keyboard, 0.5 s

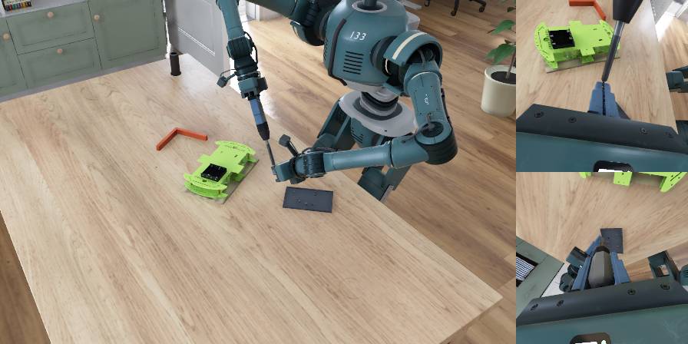R 5 776 1253, 28 86 -42, 15 39 91, 31. L 55 907 1180, -44 60 67, 83 0 55, 2. Base. Camera 1017, 0 61 79, 100 0 0

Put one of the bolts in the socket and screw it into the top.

R> s1 k10 q30 j15 x31 L> d1 r2 s1 k3 l2 x2
